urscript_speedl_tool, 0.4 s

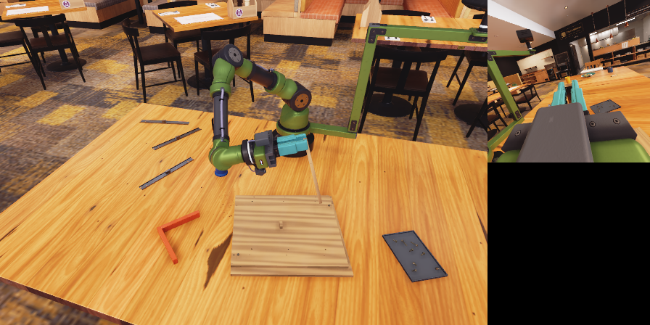R 139 450 674, 97 -25 -6, -4 9 -100, 13. Camera 720, -1 60 80, 100 2 0

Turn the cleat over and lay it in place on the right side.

speedl(in_tool([-0.027, 0.007, 0.028, 0.09, 0.11, -0.15]), a=5)
rq_move(221)
